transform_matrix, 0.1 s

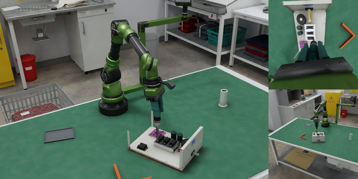R 450 27 208, 14 9 -99, 58 -81 1, 32. Camera 1417 -569 905, -79 40 -46, 47 88 -4
matrix: 0.799 0.584 0.140 0.450 0.578 -0.811 0.086 0.027 0.164 0.012 -0.986 0.208; gripper: 0.032

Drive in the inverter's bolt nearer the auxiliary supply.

matrix: 0.800 0.584 0.138 0.449 0.579 -0.811 0.082 0.027 0.160 0.014 -0.987 0.208; gripper: 0.000
